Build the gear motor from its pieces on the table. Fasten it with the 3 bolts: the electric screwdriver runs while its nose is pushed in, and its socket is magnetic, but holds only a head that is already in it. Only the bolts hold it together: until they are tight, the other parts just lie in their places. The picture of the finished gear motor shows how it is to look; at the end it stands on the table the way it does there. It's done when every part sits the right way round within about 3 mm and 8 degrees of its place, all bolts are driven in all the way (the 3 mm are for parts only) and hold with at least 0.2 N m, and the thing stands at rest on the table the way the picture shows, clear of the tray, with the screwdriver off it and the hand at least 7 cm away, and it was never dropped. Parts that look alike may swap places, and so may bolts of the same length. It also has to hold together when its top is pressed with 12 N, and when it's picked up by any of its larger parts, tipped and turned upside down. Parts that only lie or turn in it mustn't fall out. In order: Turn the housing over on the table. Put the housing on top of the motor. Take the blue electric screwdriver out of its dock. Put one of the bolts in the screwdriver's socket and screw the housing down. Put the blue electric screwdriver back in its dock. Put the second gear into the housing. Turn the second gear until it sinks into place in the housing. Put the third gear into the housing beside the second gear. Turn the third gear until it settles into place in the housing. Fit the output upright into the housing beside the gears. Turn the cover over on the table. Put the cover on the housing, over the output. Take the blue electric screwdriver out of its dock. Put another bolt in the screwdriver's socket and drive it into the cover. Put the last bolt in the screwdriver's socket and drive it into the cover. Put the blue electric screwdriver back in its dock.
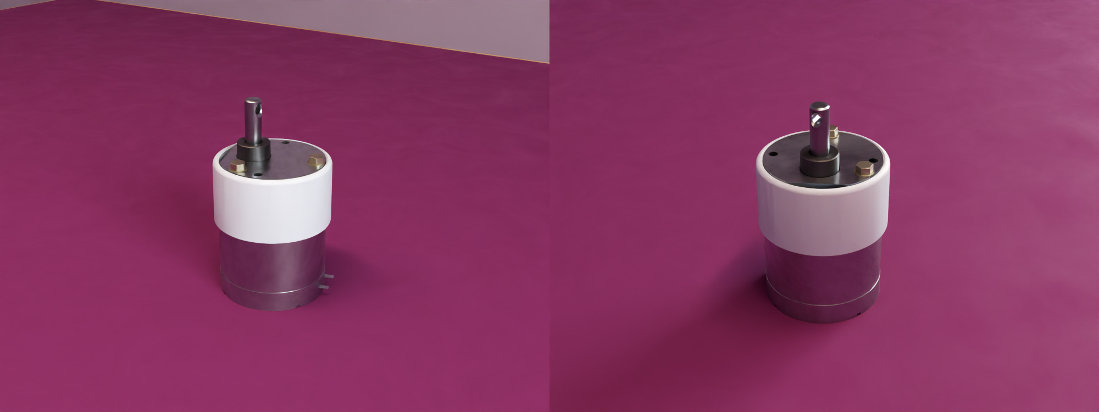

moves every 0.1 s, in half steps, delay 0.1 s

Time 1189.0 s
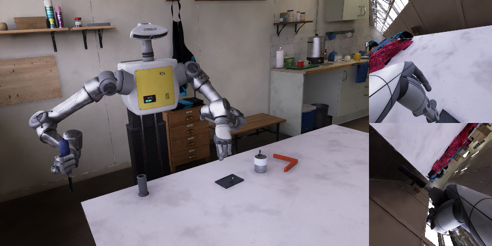C517 R374607481454504411588512455000t522564615i522541572m506541572r490535570e314595598 L530631538493600496493504600011t516469622i518430624m507453580r489456571e564620638

hold
hold
hold
hold
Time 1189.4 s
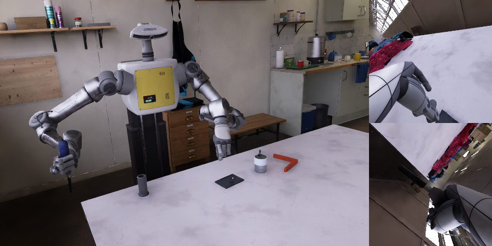C517 R373608480454505411588511454000t522564615i522541572m506541572r490535570e314595598 L528631537494600496494504600011t516469622i518430624m507453580r489456571e564620637

Rm499509490
Rr500511486
hold
hold
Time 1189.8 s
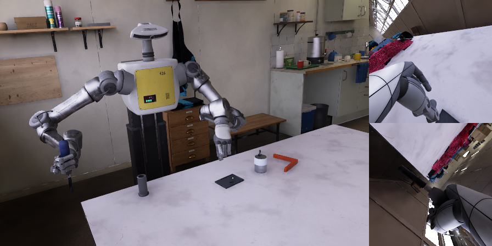C517 R373607480454505411588511455000t522564615i522541572m505541572r490535570e314595598 L529631537494600496494504600011t516469622i518430624m507453580r489456571e564620637

hold
Rm500508489
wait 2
Rr499511486
Rm501508489
hold
L503500503500508500500
L504504505500518500500t500499500
